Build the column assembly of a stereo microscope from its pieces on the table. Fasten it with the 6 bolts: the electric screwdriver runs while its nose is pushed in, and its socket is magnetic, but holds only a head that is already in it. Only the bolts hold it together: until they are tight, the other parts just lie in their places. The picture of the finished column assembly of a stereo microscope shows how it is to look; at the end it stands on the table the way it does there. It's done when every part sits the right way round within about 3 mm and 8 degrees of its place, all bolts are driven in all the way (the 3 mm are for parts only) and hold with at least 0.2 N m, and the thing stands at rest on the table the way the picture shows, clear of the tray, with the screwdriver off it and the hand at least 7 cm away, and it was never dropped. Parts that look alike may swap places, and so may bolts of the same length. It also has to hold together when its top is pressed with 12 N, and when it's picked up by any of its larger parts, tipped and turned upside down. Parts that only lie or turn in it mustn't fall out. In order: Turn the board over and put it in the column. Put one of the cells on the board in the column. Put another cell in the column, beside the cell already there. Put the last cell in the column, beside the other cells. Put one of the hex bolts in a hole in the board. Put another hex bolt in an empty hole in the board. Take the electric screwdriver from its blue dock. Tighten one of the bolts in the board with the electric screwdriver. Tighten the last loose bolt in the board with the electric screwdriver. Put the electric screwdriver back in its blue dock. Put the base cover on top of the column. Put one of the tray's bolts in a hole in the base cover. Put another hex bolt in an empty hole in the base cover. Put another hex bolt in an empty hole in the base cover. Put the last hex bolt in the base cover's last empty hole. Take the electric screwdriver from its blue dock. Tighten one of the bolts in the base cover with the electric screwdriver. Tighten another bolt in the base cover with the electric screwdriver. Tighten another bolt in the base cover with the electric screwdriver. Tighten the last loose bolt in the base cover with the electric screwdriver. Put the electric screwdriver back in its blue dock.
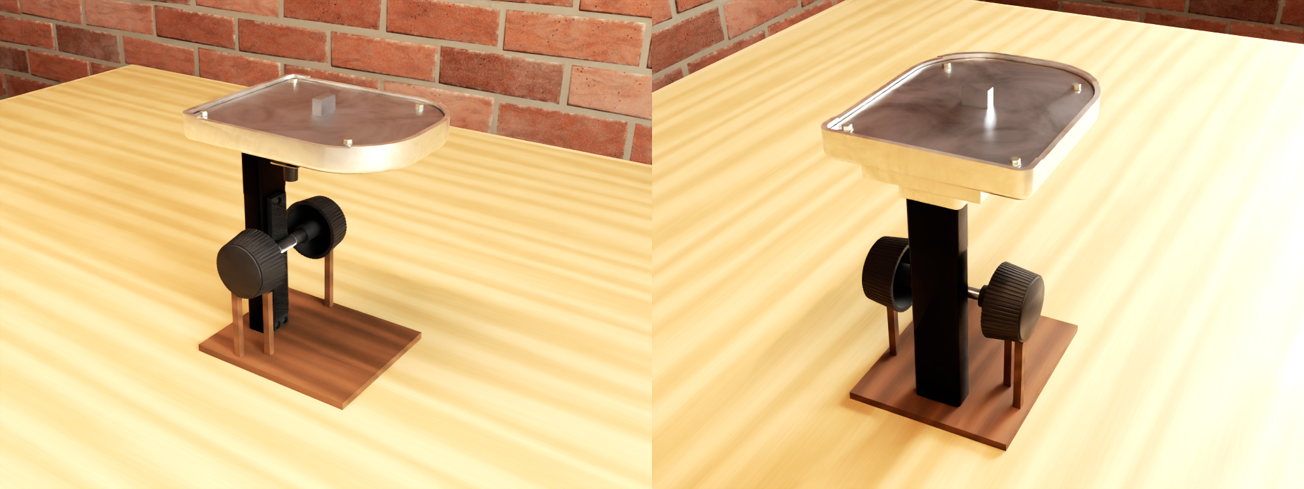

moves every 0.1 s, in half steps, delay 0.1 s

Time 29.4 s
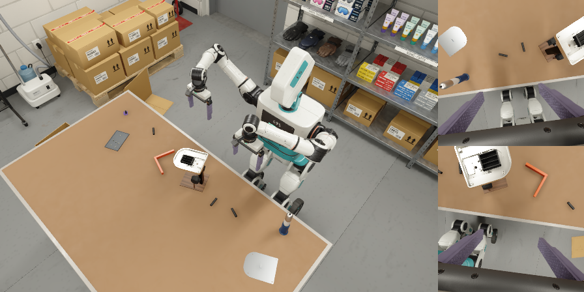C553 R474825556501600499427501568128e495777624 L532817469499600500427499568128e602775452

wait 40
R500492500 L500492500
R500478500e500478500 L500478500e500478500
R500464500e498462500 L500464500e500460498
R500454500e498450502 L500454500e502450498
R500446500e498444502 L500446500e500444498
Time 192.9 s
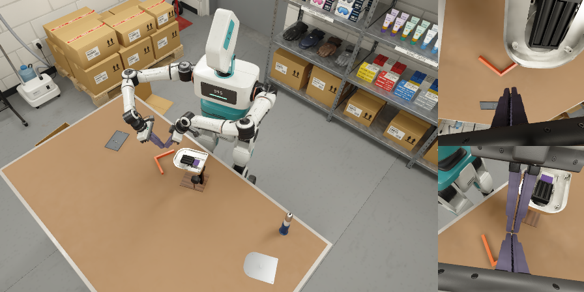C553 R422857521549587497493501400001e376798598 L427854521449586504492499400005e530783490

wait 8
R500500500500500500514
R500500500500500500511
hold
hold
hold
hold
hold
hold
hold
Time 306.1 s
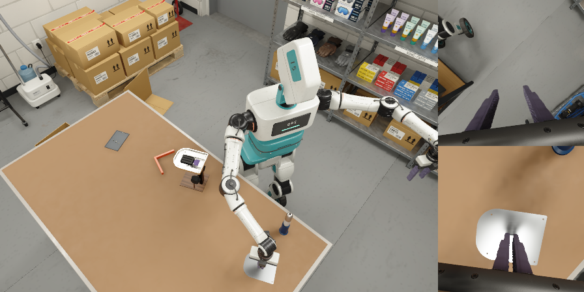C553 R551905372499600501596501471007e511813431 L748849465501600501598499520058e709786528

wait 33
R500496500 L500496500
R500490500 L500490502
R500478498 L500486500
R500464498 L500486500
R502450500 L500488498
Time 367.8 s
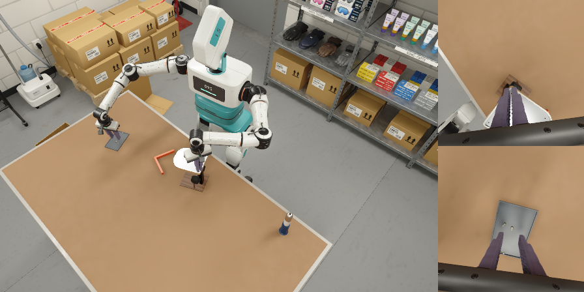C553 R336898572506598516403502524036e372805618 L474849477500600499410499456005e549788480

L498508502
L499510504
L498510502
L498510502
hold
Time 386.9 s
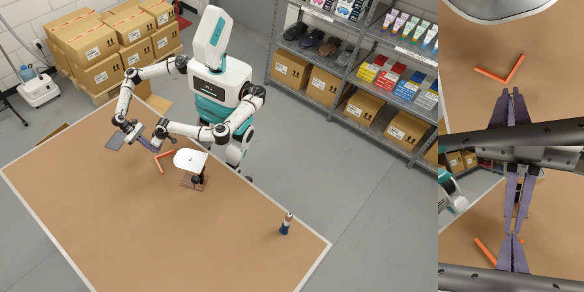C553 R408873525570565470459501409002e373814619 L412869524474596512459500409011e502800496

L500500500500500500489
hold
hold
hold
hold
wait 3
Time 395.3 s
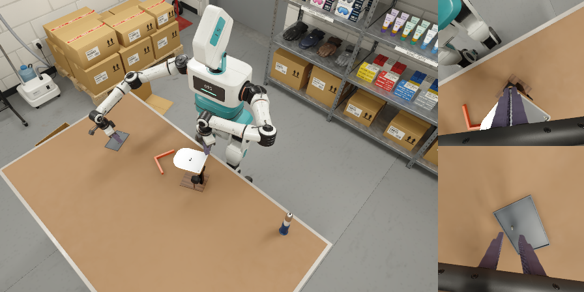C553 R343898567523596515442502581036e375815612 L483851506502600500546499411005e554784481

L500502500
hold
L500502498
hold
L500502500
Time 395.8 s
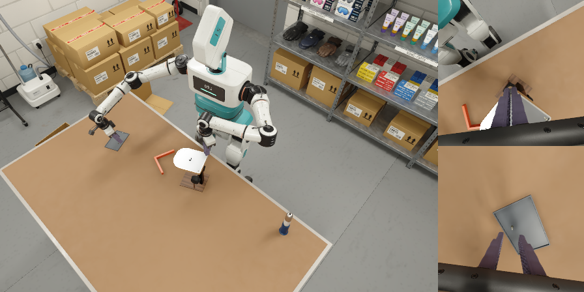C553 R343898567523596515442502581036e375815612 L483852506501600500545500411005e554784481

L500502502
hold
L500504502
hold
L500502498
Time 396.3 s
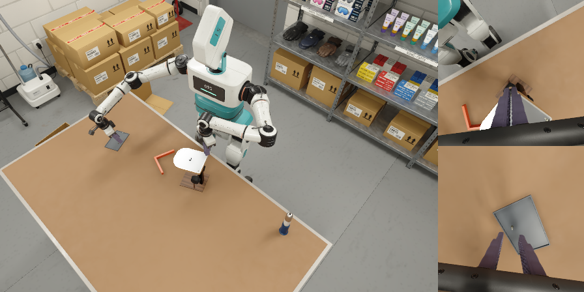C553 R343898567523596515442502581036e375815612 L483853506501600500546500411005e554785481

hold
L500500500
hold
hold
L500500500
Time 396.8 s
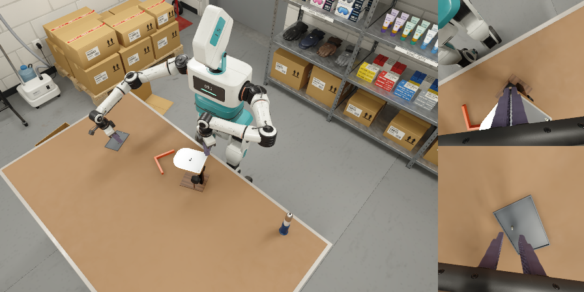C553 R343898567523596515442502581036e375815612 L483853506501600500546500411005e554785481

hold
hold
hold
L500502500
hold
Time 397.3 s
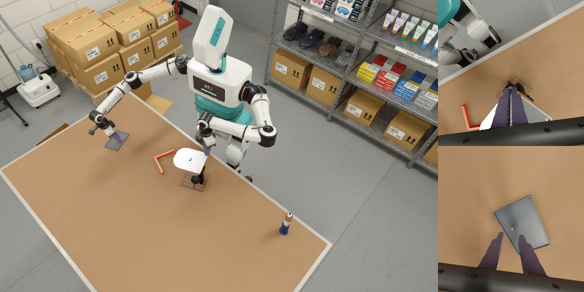C553 R343898567523596515442502581036e375815612 L483853506501600500546500411005e554785481

L500502500
L500502500
L502502500
L502502500
L500502502
hold
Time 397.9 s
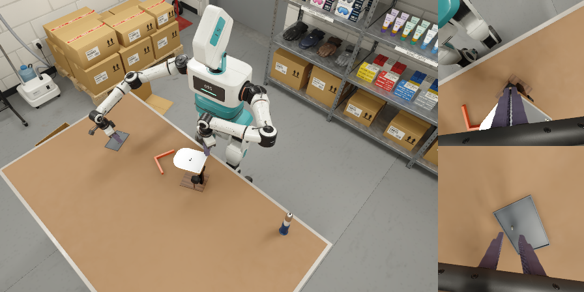C553 R343898567523596515442502581036e375815612 L483853506501600500546500411005e555785481

L498502500
L500504498
hold
hold
hold
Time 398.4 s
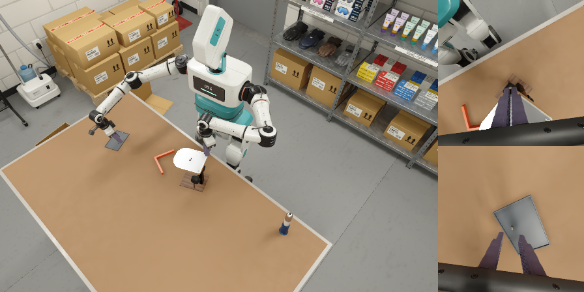C553 R343898567523596515442502581036e375815612 L483853506501600500545500411005e554785481

hold
hold
hold
hold
hold
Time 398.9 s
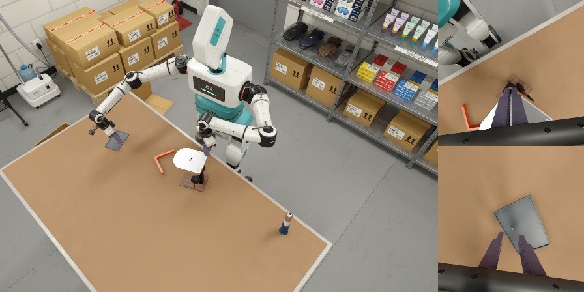C553 R343898567523596515442502581036e375815612 L483853506501600500545500411005e554785481

hold
hold
hold
hold
R500502500500498500474
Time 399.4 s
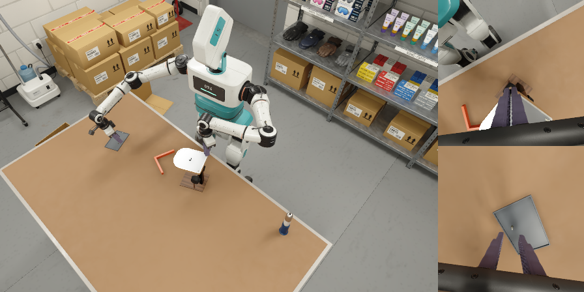C553 R343898567523596515442502581036e375815612 L483853506501600500545500411005e554785481

R500504500500496500500
R500508500502492500500
R498512500500490500500
R498514502500488500500
R498516502500488500500
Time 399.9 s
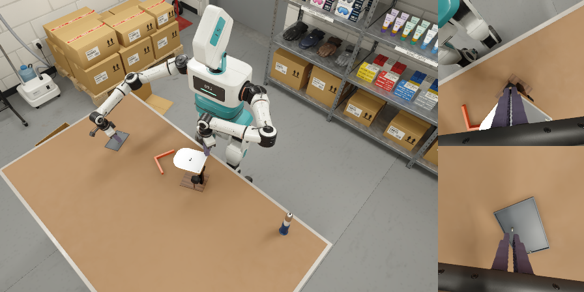C553 R343901568522596517436502577009e375816610 L483853506501600500545500411005e554785481

R500516500500490500500
R500514500500494502500
R500510500
R500508500
R500506500
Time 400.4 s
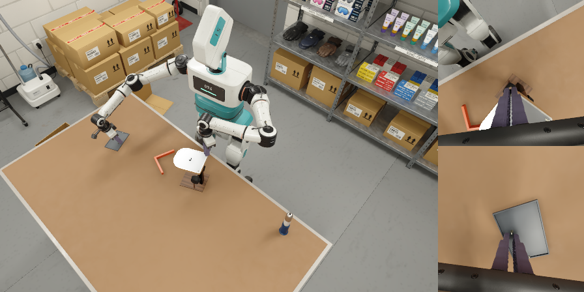C553 R342904568521596518432501574009e376817609 L483853506501600500545500411005e554785481

R500504500
hold
R500504500
R500504500500500500503
R500504500500500500503
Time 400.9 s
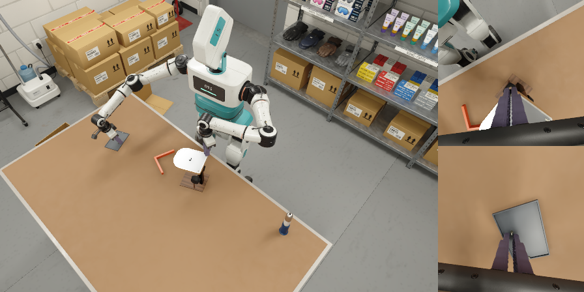C553 R343904568521596518432501574009e376817609 L483853506500600500545500411005e554785481

R500504500500500500503
R500504500500500500496
hold
hold
R500504502500500500495
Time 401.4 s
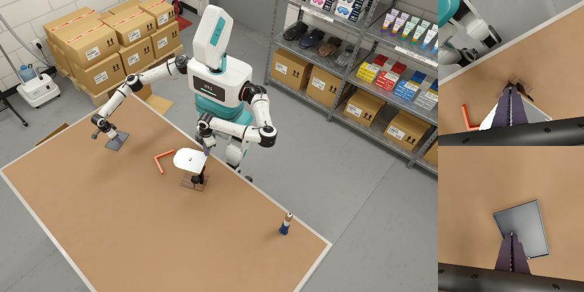C553 R342904568521596518432501574003e376817609 L483853506500600500545500411005e554785481

hold
hold
hold
hold
hold
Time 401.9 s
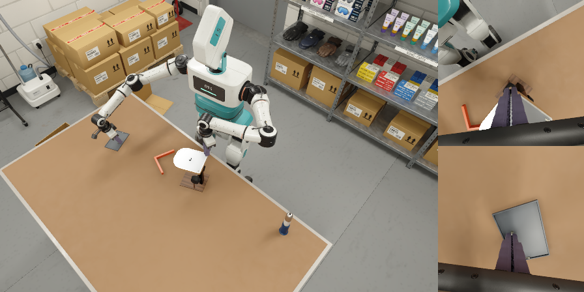C553 R342904568521596517432501574002e376817610 L483853506500600500545500411005e554785481

hold
hold
hold
hold
hold
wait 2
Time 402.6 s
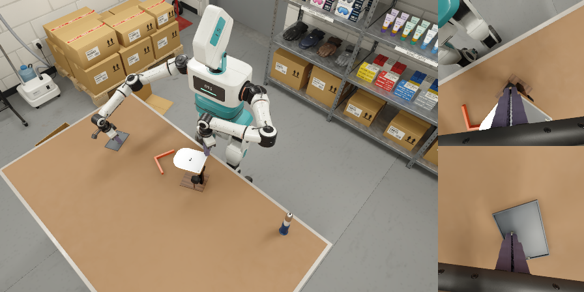C553 R342904568521596517432501574002e376817610 L483853506500600500545500411005e554785481

hold
hold
hold
hold
hold
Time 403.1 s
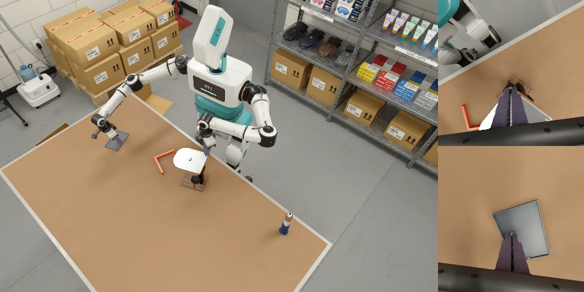C553 R342904568521596517432501574002e376817610 L483853506500600500545500411005e554785481

hold
hold
hold
hold
hold
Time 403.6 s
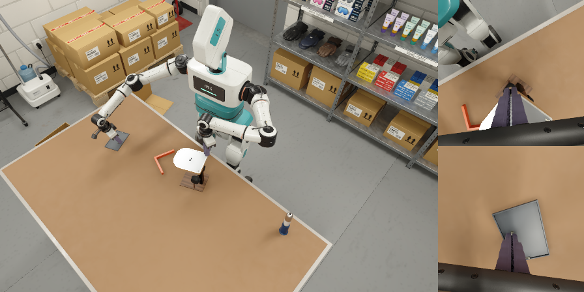C553 R342904568521596517432501574002e376817610 L483853506500600500545500411005e554785481

hold
hold
hold
hold
hold
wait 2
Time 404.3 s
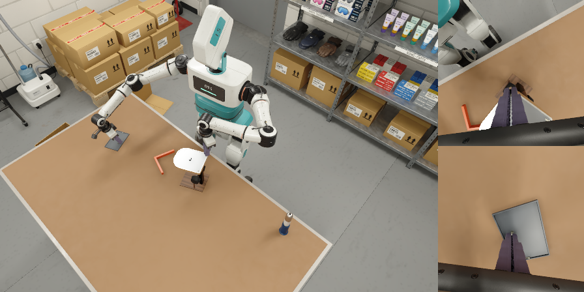C553 R342904568521596517432501574002e376817610 L483853506500600500545500411005e554785481

hold
hold
hold
hold
hold
hold
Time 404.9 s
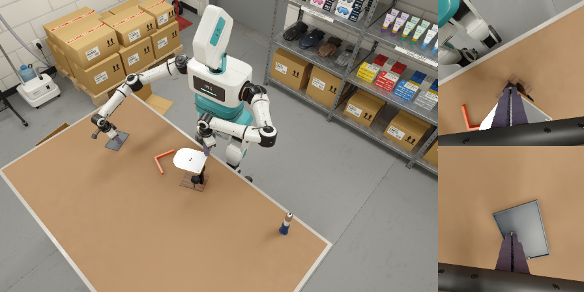C553 R342904568521596517432501574002e376817610 L483853506500600500545500411005e554785481

hold
hold
hold
hold
hold
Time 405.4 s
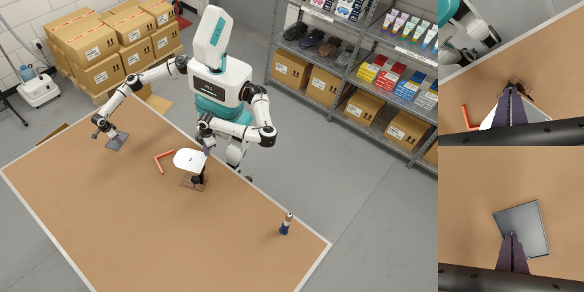C553 R342904568521596517432501574002e376817610 L483853506500600500545500411005e554785481

hold
hold
hold
hold
hold
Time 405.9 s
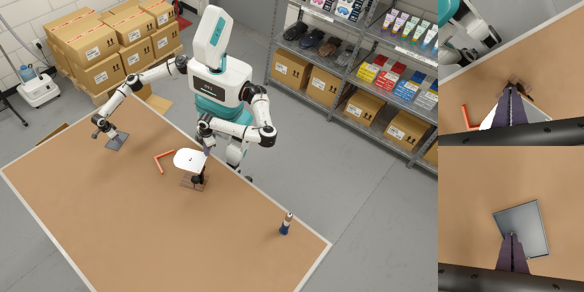C553 R342904568521596517432501574002e376817610 L483853506500600500545500411005e554785481

hold
L500502500500500498514
L500502500500500498507
hold
hold
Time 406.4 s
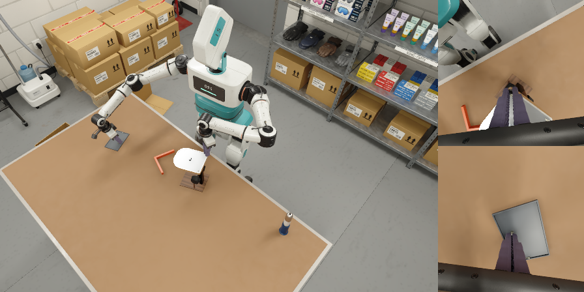C553 R342904568521596517432501574002e376817610 L483854506501600500545499411019e554785481

L500500500
hold
hold
R500498500 L500496500
R502492500 L498492500
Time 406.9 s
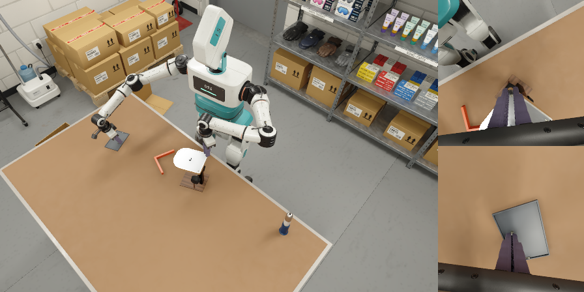C553 R343904568521596517432501574002e376817610 L483853506501600500545499411012e554785481

R504480497 L498486500
R508470497498498498500 L498480500500502500488
R520464489492494499500 L488476502502512502500
R533460481488490498500 L476478502504522501500
R550458470482486499500 L464484500506534501500
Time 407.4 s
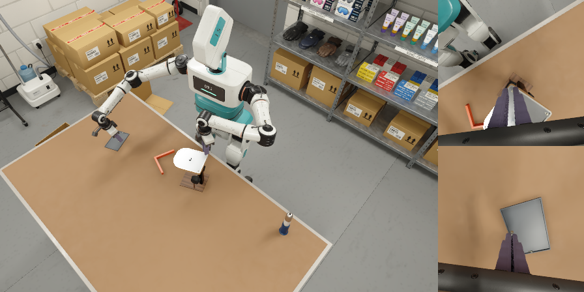C553 R346898566520597514430504571002e374814614 L481849506501600501540501408012e553784481

R565458461476482500500 L451490500509546503500
R574462456474478500500 L441494501509556505500
R578464453472478500500 L436494502509562507500
R579464451470478503500 L434496502511566508500
R579464451470476503500 L433496500510566511500
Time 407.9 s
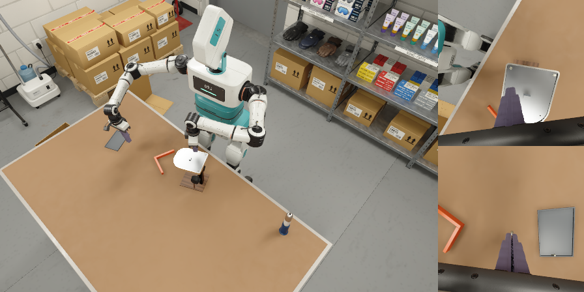C553 R366886553516598492417518552002e373810630 L465846507500599511485511402000e538786481

R579464449472476504500 L431496501510564511500
R579464449473478506500 L432496503510564513500
R581462451471478507500e500490512 L434496502510564515500
R580462453471476509500 L435494498509564517500
R578460453471478511500 L433496498509564519500
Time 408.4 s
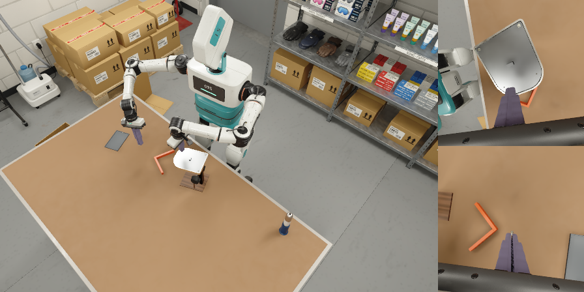C553 R386876541513595472407522530002e373808634 L448845507499598521435515425000e525789484

R580460453471478511500 L431498499509562519500
R581460451471478511500 L433500498507560519500
R583460450474480512500 L437500500507558521500
R583460450474480514500 L448508504507550519500
R579460451472480517500 L459514507504538515500
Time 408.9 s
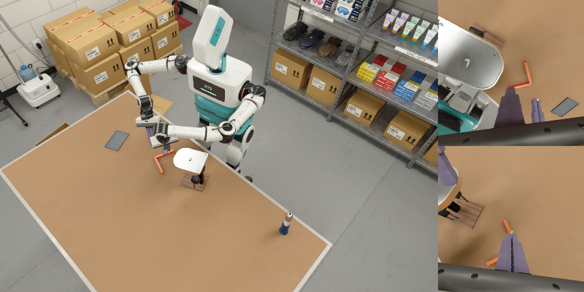C553 R410864526510585449401513503002e373810628 L429845507497595532403504478000e505793494

R568464459476482514500 L471520509502524510500
R557468467480486511500 L483524509501512506500
R540476473485490510500 L493522507
R527484481489494508500 L497514505
R515492492 L498508502498500500500
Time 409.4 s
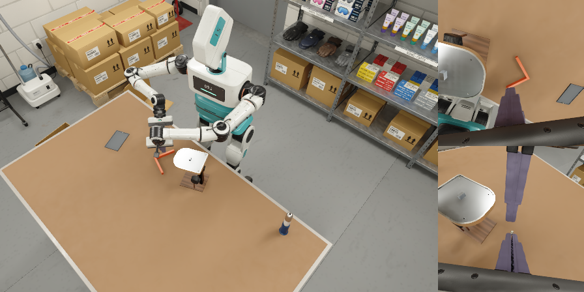C553 R423857518507577437400501490002e373813620 L425850509496594534401499490000e501795497

R504498497
hold
hold
R500500500
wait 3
L500500502
L501500504
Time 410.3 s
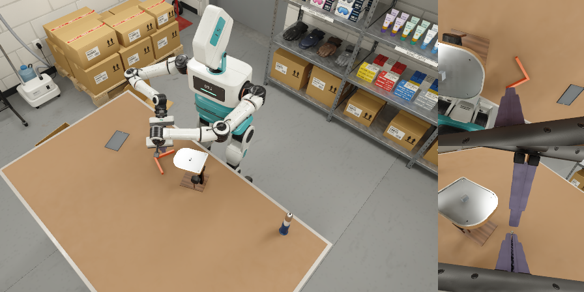C553 R424856517507576435401501490002e373813619 L425851510496594533401499490000e501796497

L501502508
L502502510
L502504510
L499504508
L499504506
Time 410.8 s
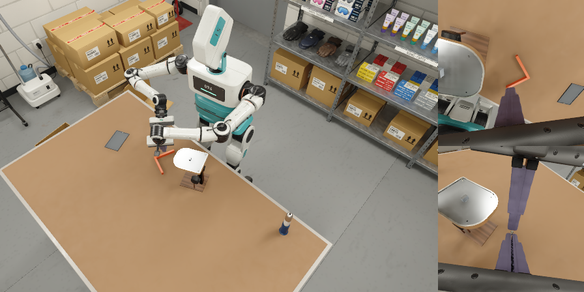C553 R424856517507576435401501490002e373813619 L425851512496594533401499490000e502796496

L499504506
L501504504
L500504502
L500504500
hold
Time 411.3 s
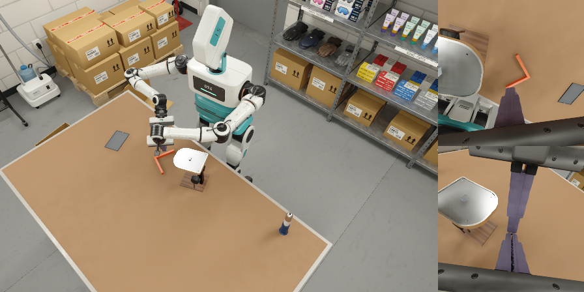C553 R424856517507576436401501490002e373813618 L425852513496594533401499490000e502797496

L500504500
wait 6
L500504500500500500514
L500504500500500500511
hold
hold
hold
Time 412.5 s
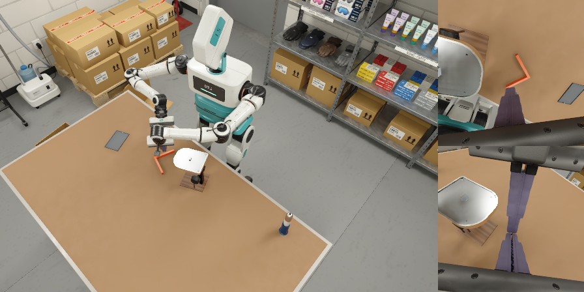C553 R424856517507576435401501490002e373813618 L425853513496594534401499490014e502797496

hold
hold
L500498500
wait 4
L500498500500500500489
hold
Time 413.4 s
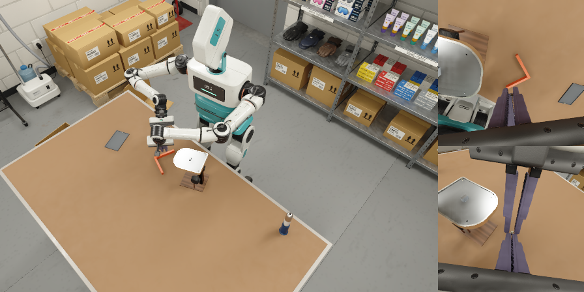C553 R424856517507576435401501490002e373813619 L425853513496594533401499490011e502797496

hold
hold
hold
hold
hold
